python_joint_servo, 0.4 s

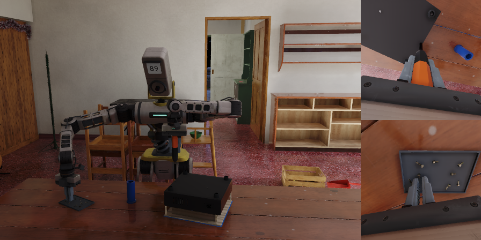R joints 61 69 -81 91 -101 72 -143, 422 -403 24, 0 0 -100, 24 97 0, 7. L joints 106 36 -90 108 -74 95 74, 397 113 273, 0 1 -100, 1 -100 -1, 27. Torso joints 387. Base. Camera 1741 262 702, -97 -9 -21, -9 100 -1
right.servo_j([1.072, 1.202, -1.414, 1.589, -1.755, 1.265, -2.496])
right.gripper.move(0.007)
left.servo_j([1.854, 0.622, -1.569, 1.880, -1.300, 1.665, 1.285])
left.gripper.move(0.027)
torso.move(0.387)
base.move(0.000, 0.000, 0.000)

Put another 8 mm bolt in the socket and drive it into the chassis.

right.servo_j([1.052, 1.189, -1.421, 1.564, -1.762, 1.238, -2.502])
right.gripper.move(0.009)
left.servo_j([1.843, 0.620, -1.575, 1.880, -1.312, 1.656, 1.285])
left.gripper.move(0.008)
